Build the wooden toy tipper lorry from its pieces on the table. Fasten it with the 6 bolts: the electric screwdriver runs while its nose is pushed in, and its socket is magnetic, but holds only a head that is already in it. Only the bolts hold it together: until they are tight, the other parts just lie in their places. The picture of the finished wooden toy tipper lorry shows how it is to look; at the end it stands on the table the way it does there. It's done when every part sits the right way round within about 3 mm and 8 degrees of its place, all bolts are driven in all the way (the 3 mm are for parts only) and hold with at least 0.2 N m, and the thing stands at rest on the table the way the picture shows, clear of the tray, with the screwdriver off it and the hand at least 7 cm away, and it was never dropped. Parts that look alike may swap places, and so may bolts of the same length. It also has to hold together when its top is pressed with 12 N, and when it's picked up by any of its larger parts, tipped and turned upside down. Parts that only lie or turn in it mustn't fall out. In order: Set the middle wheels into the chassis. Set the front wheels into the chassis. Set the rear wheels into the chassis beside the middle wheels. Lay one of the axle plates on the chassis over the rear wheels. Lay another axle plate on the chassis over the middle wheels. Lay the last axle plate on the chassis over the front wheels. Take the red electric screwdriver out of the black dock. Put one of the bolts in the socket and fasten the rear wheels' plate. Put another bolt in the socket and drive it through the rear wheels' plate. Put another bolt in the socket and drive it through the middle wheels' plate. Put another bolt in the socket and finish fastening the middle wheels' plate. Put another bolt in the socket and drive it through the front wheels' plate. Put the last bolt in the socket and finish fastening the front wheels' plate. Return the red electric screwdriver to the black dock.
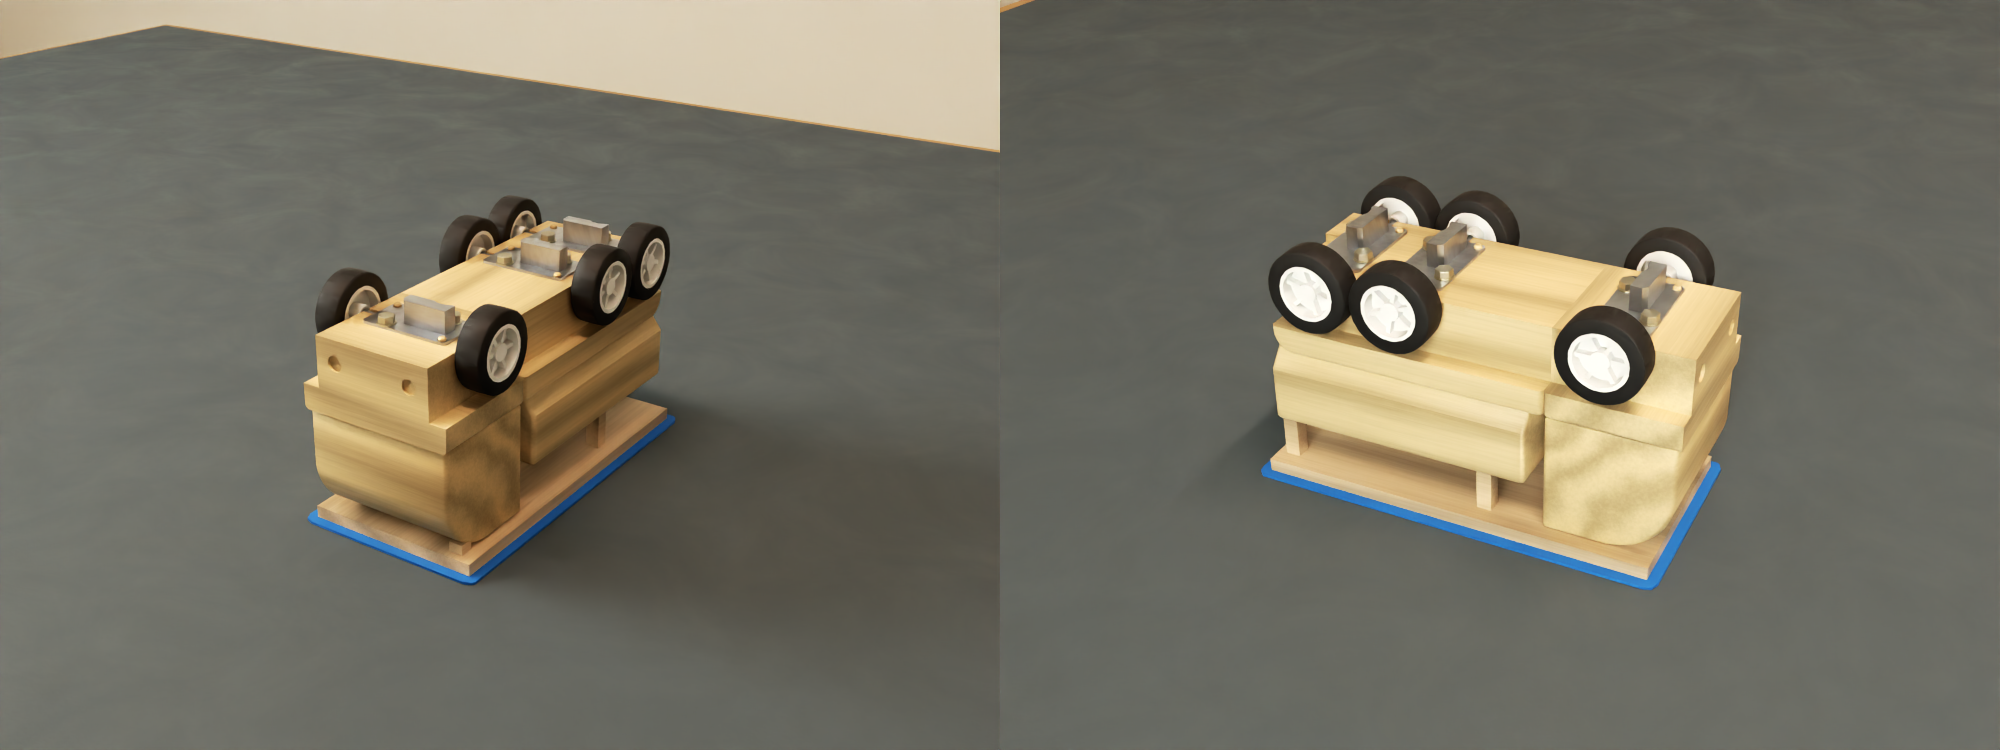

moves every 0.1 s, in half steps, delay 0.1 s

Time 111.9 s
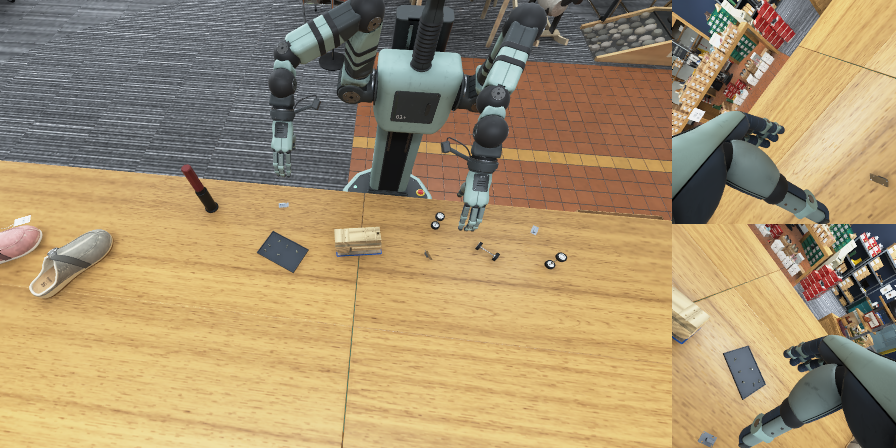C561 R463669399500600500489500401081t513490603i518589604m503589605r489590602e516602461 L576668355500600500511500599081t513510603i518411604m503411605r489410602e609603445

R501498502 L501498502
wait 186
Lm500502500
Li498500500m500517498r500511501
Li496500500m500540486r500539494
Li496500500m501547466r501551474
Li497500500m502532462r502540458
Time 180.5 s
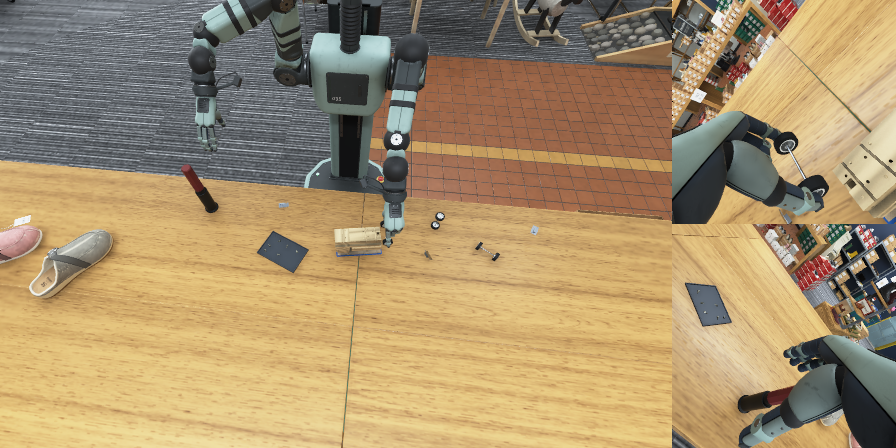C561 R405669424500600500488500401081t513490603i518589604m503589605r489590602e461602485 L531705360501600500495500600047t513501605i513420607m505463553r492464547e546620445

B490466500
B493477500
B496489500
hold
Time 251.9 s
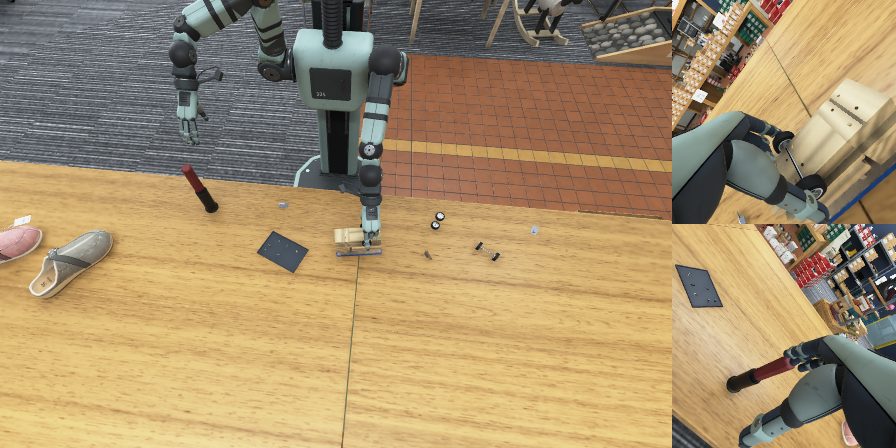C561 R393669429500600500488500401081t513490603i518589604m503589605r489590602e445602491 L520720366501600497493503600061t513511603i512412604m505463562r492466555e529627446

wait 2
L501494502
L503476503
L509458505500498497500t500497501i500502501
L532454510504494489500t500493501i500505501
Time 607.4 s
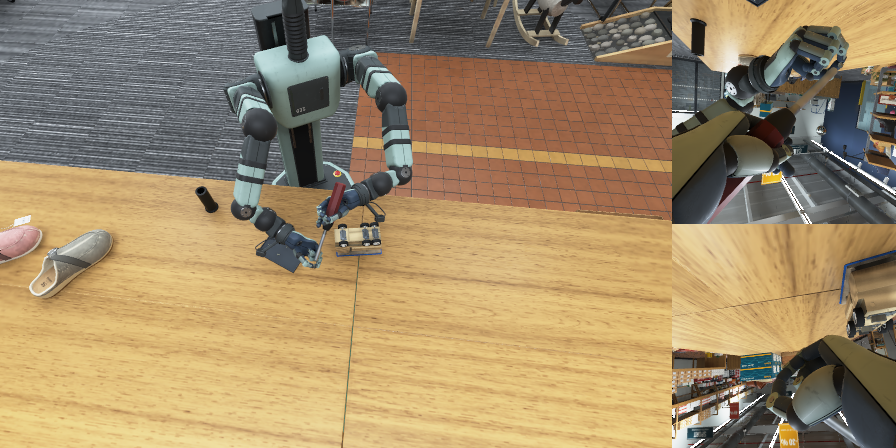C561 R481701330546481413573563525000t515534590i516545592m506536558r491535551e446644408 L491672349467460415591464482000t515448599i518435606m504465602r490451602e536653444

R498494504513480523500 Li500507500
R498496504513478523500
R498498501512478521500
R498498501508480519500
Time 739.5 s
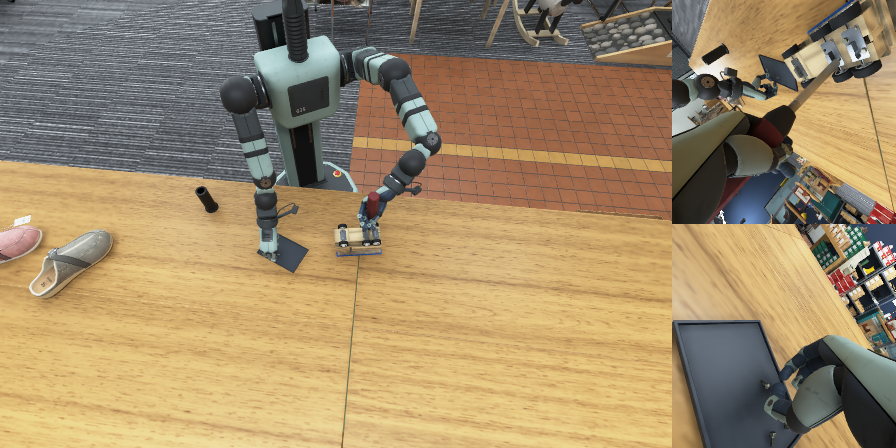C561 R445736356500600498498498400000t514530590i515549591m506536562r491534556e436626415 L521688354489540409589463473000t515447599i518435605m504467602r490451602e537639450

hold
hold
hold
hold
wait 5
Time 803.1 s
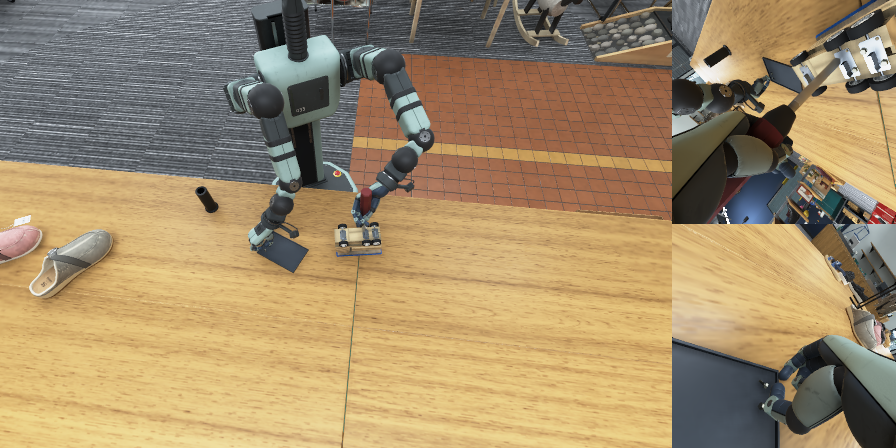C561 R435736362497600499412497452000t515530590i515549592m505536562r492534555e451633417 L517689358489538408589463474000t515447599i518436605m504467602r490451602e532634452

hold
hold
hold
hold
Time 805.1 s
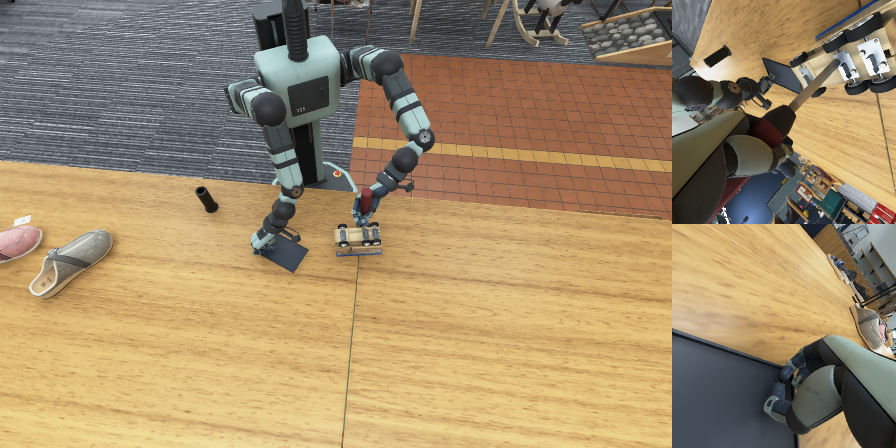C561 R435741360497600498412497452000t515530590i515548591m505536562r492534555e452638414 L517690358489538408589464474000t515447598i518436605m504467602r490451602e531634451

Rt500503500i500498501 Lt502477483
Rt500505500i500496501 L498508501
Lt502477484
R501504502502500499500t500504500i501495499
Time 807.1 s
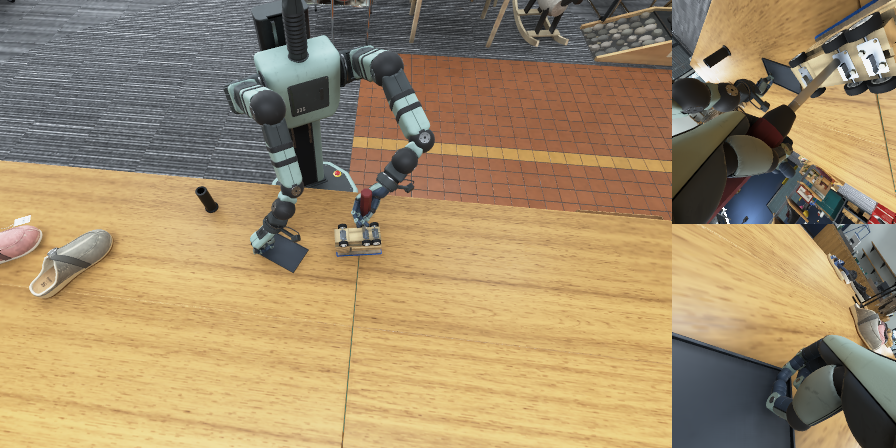C561 R436739360498600499412497452000t514534590i516545592m506536558r491535551e452637415 L517690358489538408589464474000t515446598i518436605m504467602r490451602e531635451

R500480503
Lt503475481
Lt502476482
R498500501
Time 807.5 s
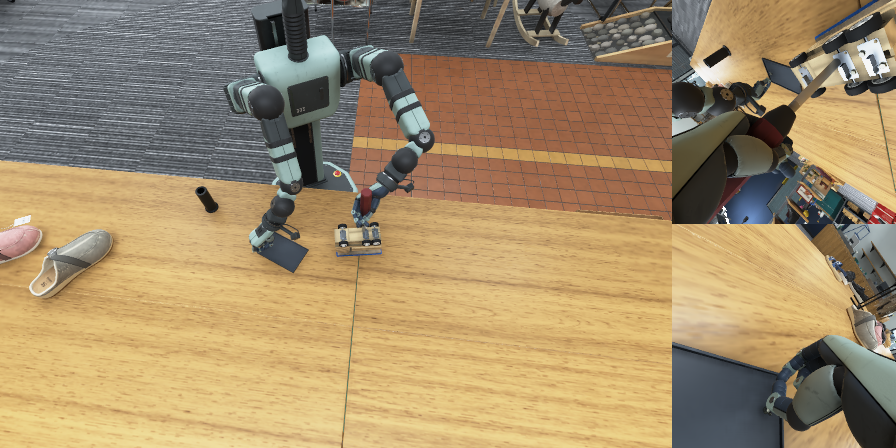C561 R436736360498600499412497452000t514534590i516544592m506536558r491535551e451634416 L517690358489538408589464474000t515446598i518436605m504467602r490451602e531635451

hold
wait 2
L500502503
L500496503
L500490503
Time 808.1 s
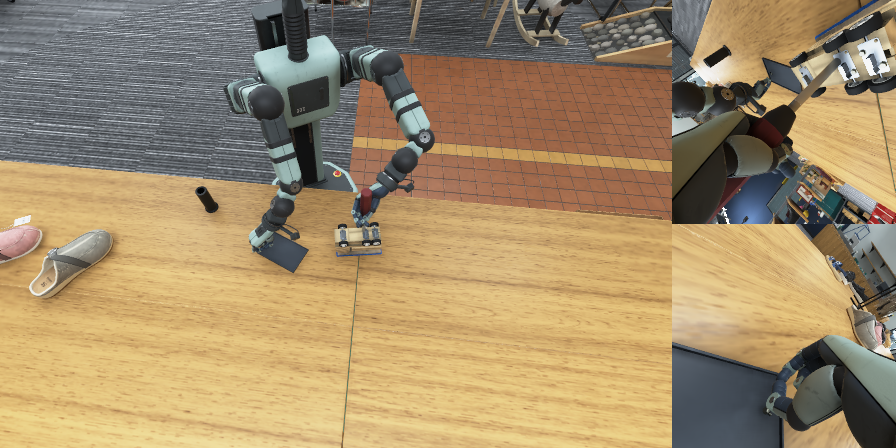C561 R435736360498600499412497452000t514534590i516544592m506536558r491535551e451634416 L517690358489538408589464474000t515446598i518436605m504467602r490451602e531634451

L500484503
L498472504
L498466507
L499476506t502477483
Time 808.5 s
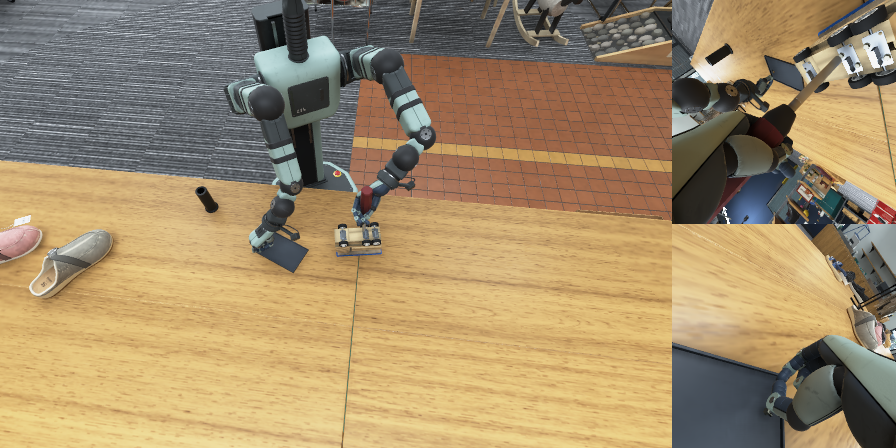C561 R435736360498600499412497452000t514534590i516544592m506536558r491535551e451634416 L517686358489538408589464474000t515446598i518436605m504467602r490451602e531633452

L500490503
hold
hold
hold
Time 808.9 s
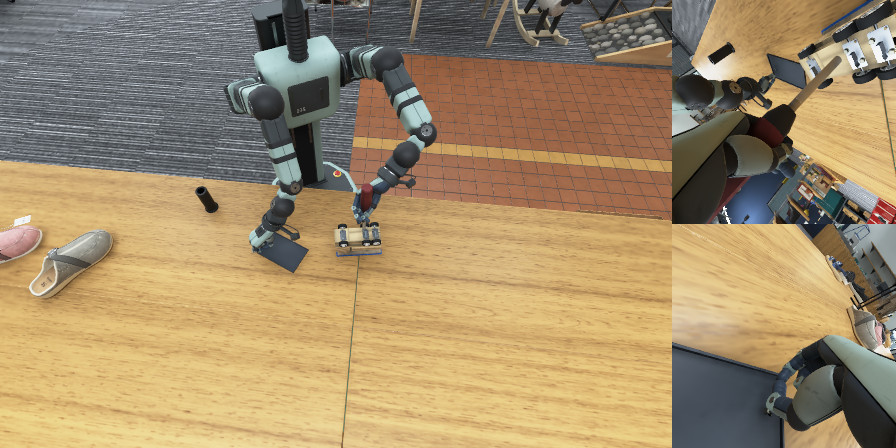C561 R435736360498600499412497452000t514534590i516544592m506536558r491535551e451634416 L517684358489538408589464474000t515446598i518436605m504467602r490451602e531632453

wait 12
Rt501502499
hold
hold
hold
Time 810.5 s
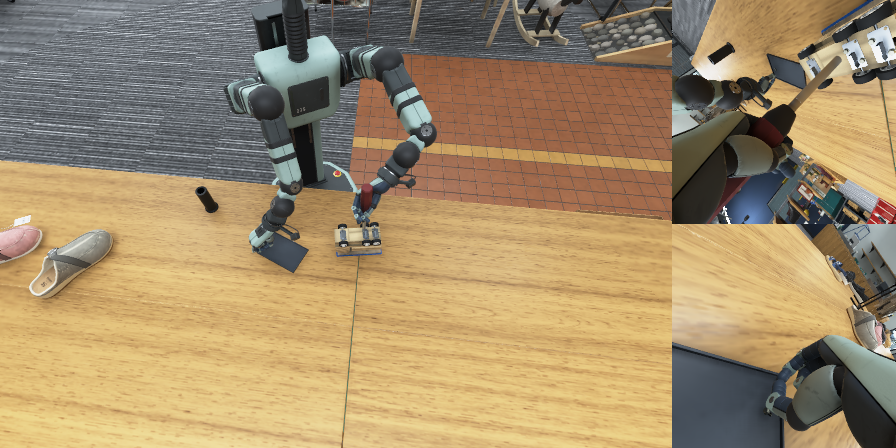C561 R435736360498600499412497452000t515534590i516544592m506536558r491535551e451634416 L517684358489538408589464474000t515446598i518436605m504467602r490451602e531632453

hold
hold
Rt500502499
hold
hold
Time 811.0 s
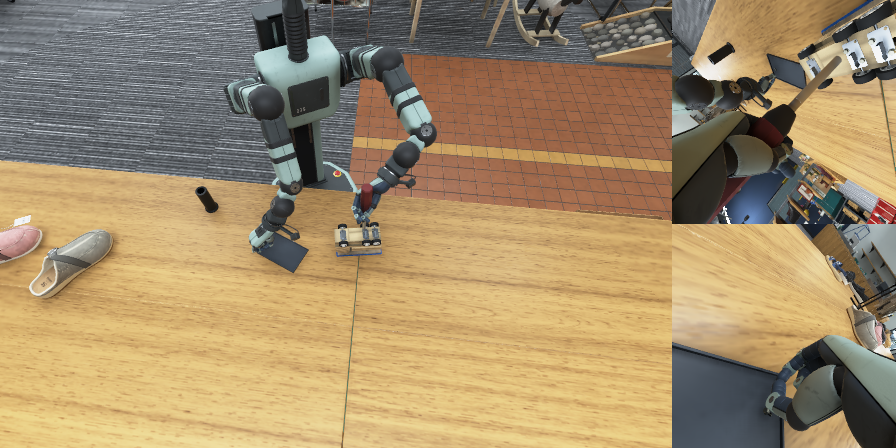C561 R435736360498600499412497452000t515533590i516544592m506536558r491535551e451634416 L517684358489538408589464474000t515446598i518436605m504467602r490451602e531632453

Lm501508496
hold
Lt501477483
Lm501508495
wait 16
Lt501477484
hold
hold
R501492504500496500500 L498496504501500502500t502475482m501507496
R504480512498484501500 L495494504505502506500
R510476518498468501500 L491494505508502509500
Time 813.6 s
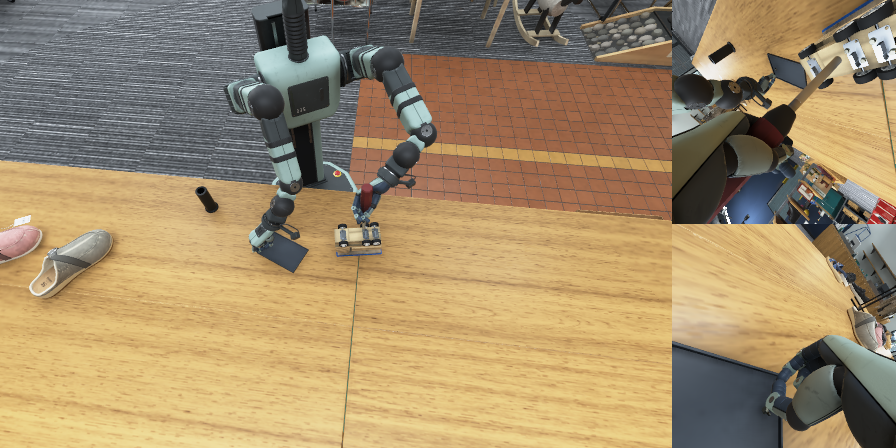C561 R436735360498600499413497450000t515533590i516544592m506536558r491535551e451633417 L517684358488539409590465473000t515448599i518436605m504467602r490451602e531632453

R512484524498454501500 L489494506509500514500
R513492528498446501500 L485496507510502515500
R513494528497444503500 L484500505511502517500
R513494528497444503500 L484500505511502517500
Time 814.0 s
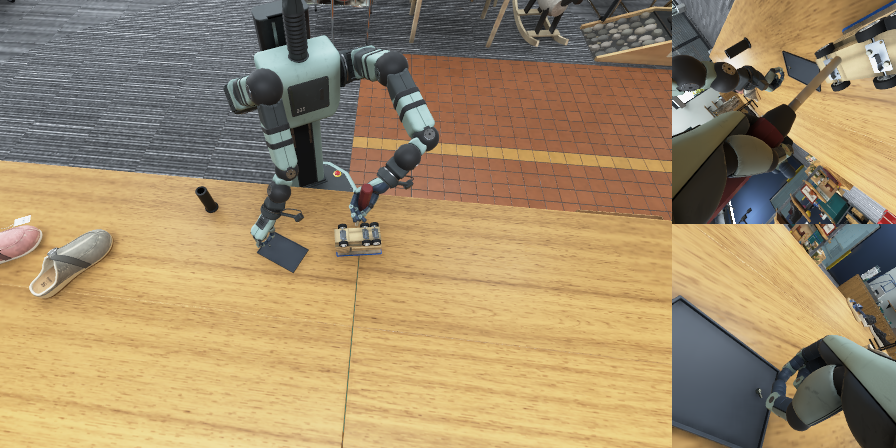C561 R438732365497600497436495423000t515533590i516544592m506536558r491535551e451627422 L514684358483543411592476470000t515447599i518436605m504467602r490451602e535635452

R514496530497444503500 L484500505513502516500
R514496530497444503500 L484500505513500516500
R513496528498444504500 L482502507511500517500
R513494528498444504500 L482502507510502515500
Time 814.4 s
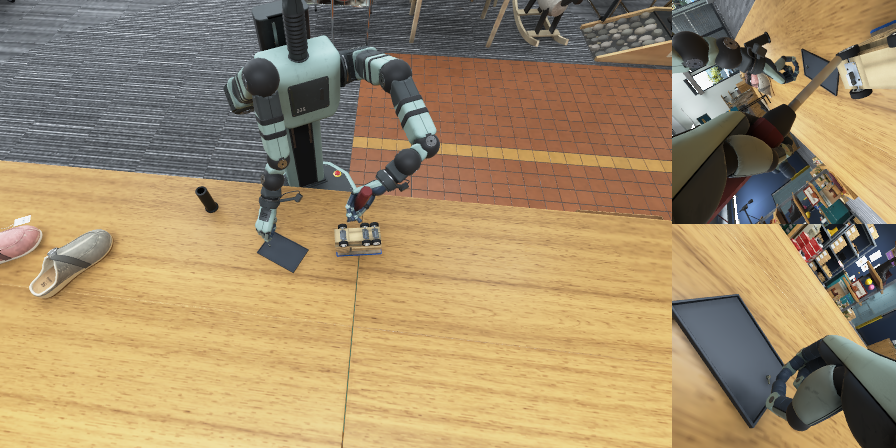C561 R441731371497600493474493404000t515534590i516544592m506536558r491535551e449622426 L511685359477548416594490468000t515447599i518436605m504467602r490451602e538640450

R514494530498444504500 L484504505511502514500
R514494530498444504500 L484504505513500516500
R513496528499442506500 L482504507513500516500
R513496528499442506500 L481506508513502516500
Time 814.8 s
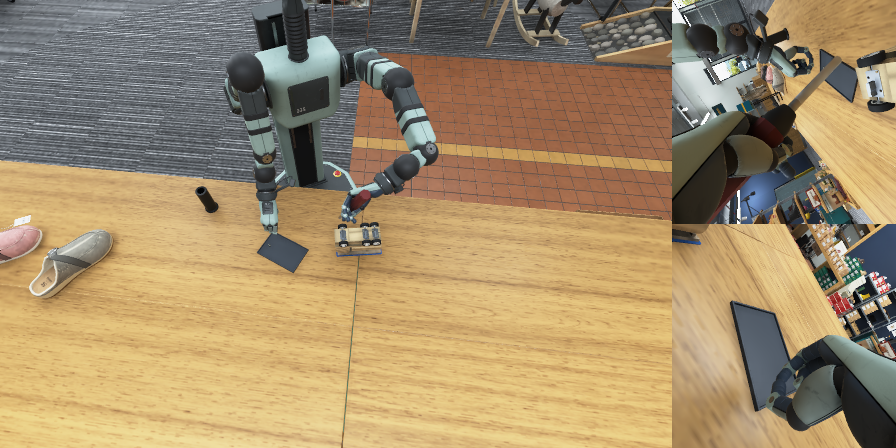C561 R444730377496599491516491402000t515534590i516544592m506536558r491535551e441618425 L507686359470552420594504468000t515447599i518436605m504467602r490451602e540645449

R513496528498442507500 L481508508513502516500
R513494528498442507500 L481508508511500517500t502475482
R514494530499442508500 L481508508513500516500
R514494530499444508500 L479506506511500514500
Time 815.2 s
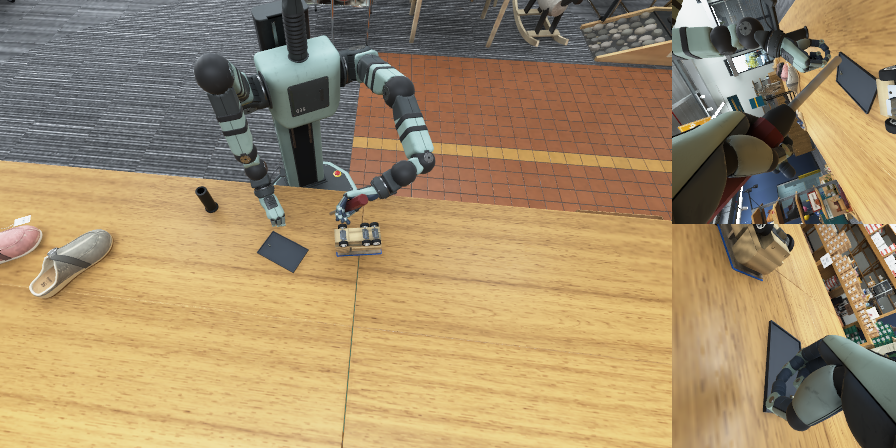C561 R447730383496599488555492417000t515534590i516544592m506536558r491535551e423616422 L503689360463555425593518468000t515447599i518436605m504467602r490451602e542650447

R514496530499444508500 L481508508511500514500
R516496529499442508500 L481510508513500516500
R516496529498442510500 L479508509513500516500
R514494530498444510500 L479510509514500514500
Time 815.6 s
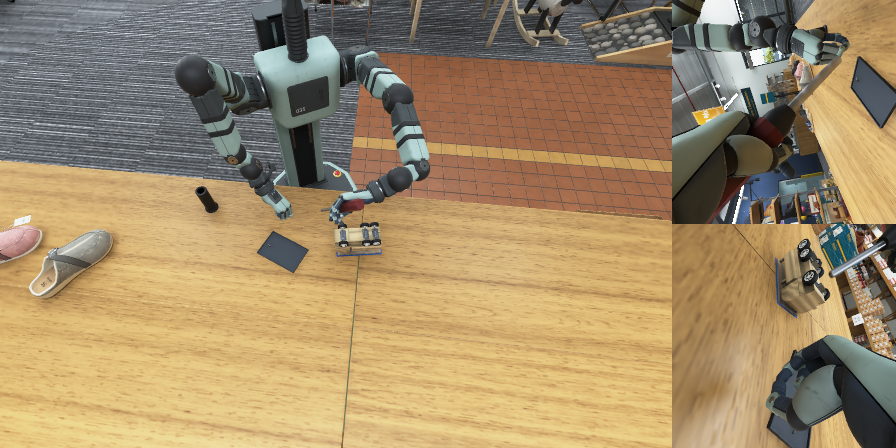C561 R451729389495599485585496448000t515534590i516544592m506536558r491535551e412617421 L498691361457557430590531470000t515447599i518436605m504467602r490451602e542656446

R514494530498444510500 L479510509513500513500
R514494530499442511500 L478512510514500514500
R514496530499444511500 L478510510513500516500
R514496530500444510500 L479510512511500514500t502475481
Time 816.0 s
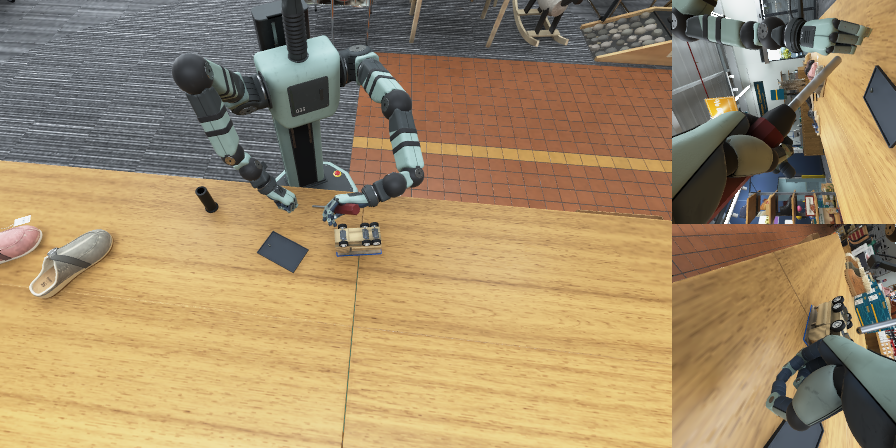C561 R453728394495598482599503488000t515534590i516544592m506536558r491535551e410616422 L493694362451559436586544474000t515447599i518436605m504467602r490451602e542660445

R514496530499444511500 L479510512512500511500
R514494530499444511500 L479510512512502511500
R516494529500446513500 L483508511510500510500t502476483
R516494529500446513500 L485508510509500508500
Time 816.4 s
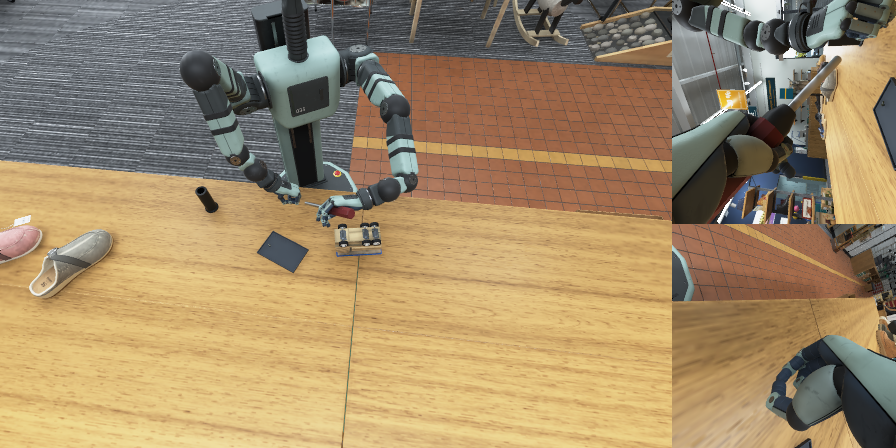C561 R456727400495598479595511529000t515534590i516544592m506536558r491535551e415615423 L488697363445559441581554477000t515446598i518436605m504467602r490451602e541664444

R515496531499446514500 L485506510508500509500
R518494522500450513500 L485506510506500508500t502474481
R523488507500460510500 L488504510507500505500
R527484489499476506500i500498499 L489504509507500505500
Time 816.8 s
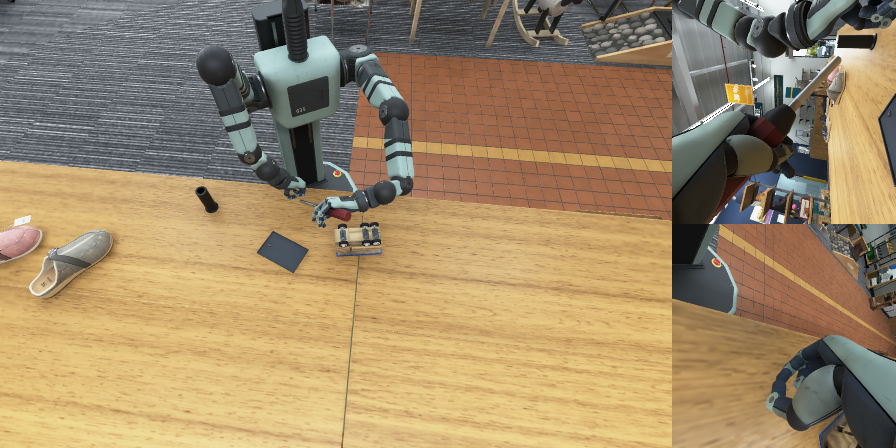C561 R460726405494597477576520562000t515534590i516544592m506536558r491535551e425614425 L485699364442559444578559481000t515448599i518436605m504467602r490451602e540666444

R528484477500490503500 L491504508505500506500
R522486477 L492502506504500505500
R511492488
R503496497
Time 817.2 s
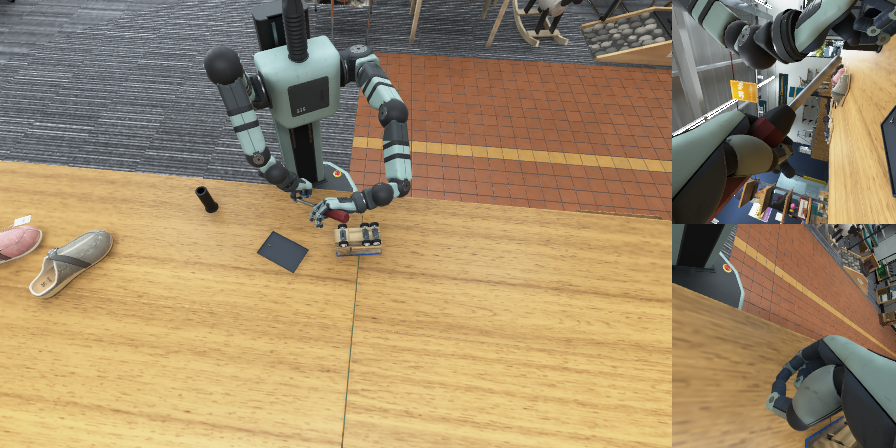C561 R465723400494597476570521568000t515534590i516544592m506536558r491535551e429614425 L483700365439558446576563483000t515447599i518436605m504467602r490451602e540668443

hold
hold
hold
hold
hold
hold
hold
Lt502474480
hold
Lt502475481
hold
Lt502476482
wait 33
R500496503 Lt502476483
R497480503
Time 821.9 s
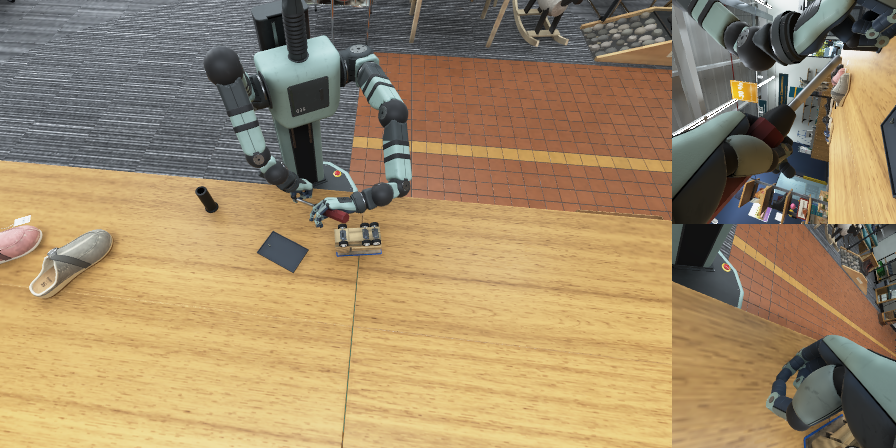C561 R465723400494597476571521568000t515534590i516544592m506536558r491535551e429614425 L483700365439559446576563483000t515446598i518436605m504467602r490451602e540668443

R493460501 Lt503476482
R488448492 Lt503474481
R485450479
R486462470
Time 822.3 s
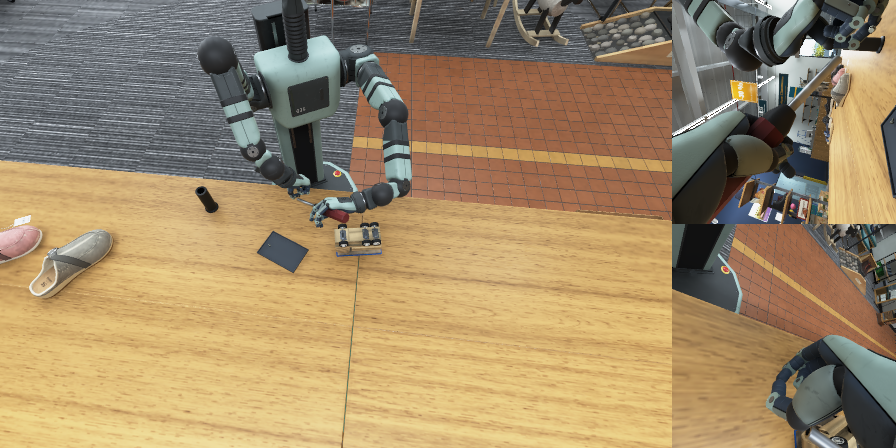C561 R463715399494597476571521568000t515534590i516544592m506536558r491535551e426611429 L483700365439558446576563483000t516447599i518436605m504467602r490451602e540668443

R490476469
R495488481
hold
hold
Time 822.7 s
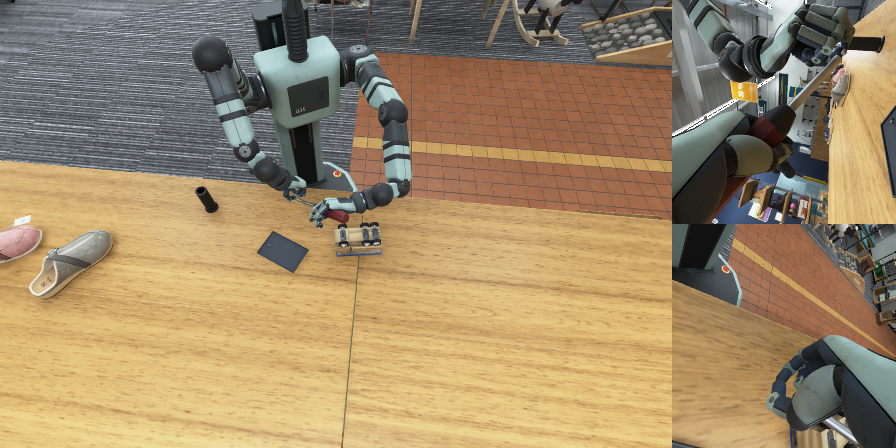C561 R462711393494597476571521568000t515534590i516544592m506536558r491535551e423610429 L483700365439559446576563483000t516447599i518436605m504467602r490451602e540668443

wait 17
Lt501475481
hold
hold
Lt502476482
hold
hold
hold
hold
hold
hold
hold
Lm501508495
hold
hold
Lm501507496
hold
hold
hold
hold
hold
hold
hold
hold
hold
hold
hold
hold
hold
hold
hold
R500498503503498497500
R500498503512494493500
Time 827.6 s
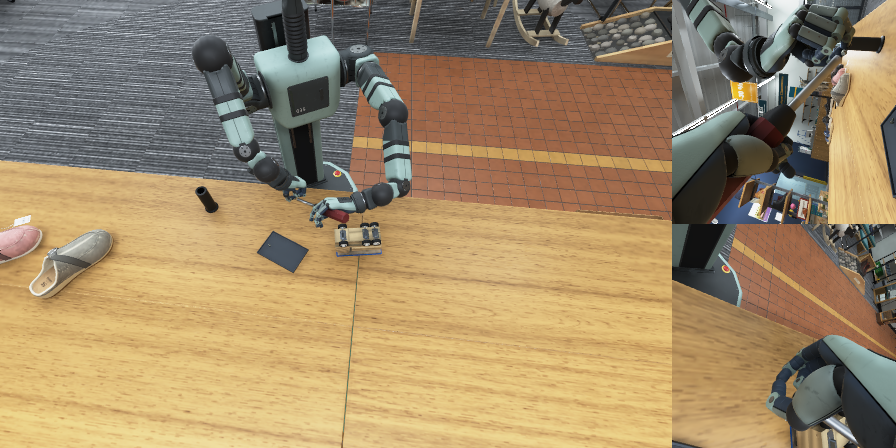C561 R462711393494597476571521568000t515534590i516544592m506536558r491535551e423610429 L483700365439559446576563483000t515446598i518436605m504467602r490451602e540668443

R500498500521490488500
R499500498526486484500
R497500500526486481500
R498498501526486481500
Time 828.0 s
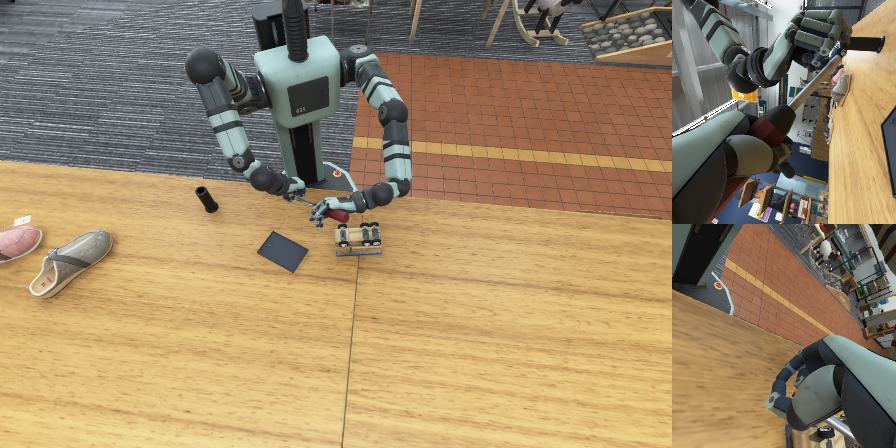C561 R462711393503599490567506574000t515534590i516544592m506536558r491535551e417616422 L483700365439559446576563483000t515446598i518436605m504467602r490451602e540668443

R498498501525486483500
R500500503525486483500
R500500503523488481500
R500498500523488481500
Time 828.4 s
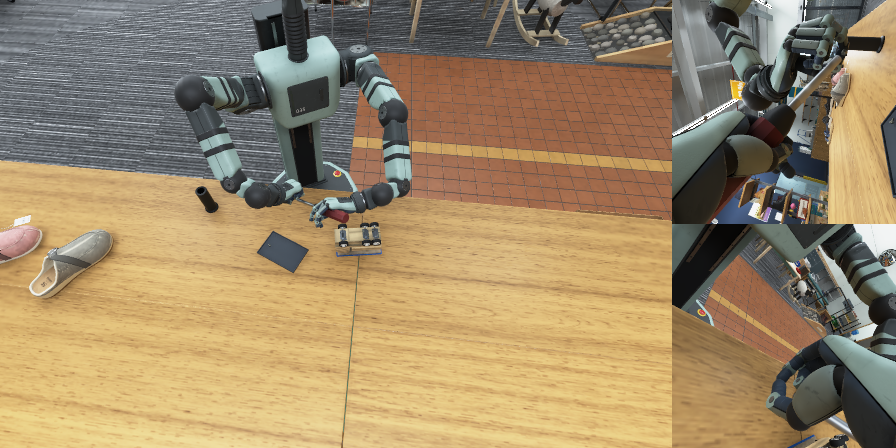C561 R462711394517598510558482580000t515534590i516544592m506536558r491535551e409627413 L483700365440559446576563483000t515446598i518436605m504467602r490451602e540668443

R498498501519490482500
R498500501510494490500
R500498503503498497500
hold
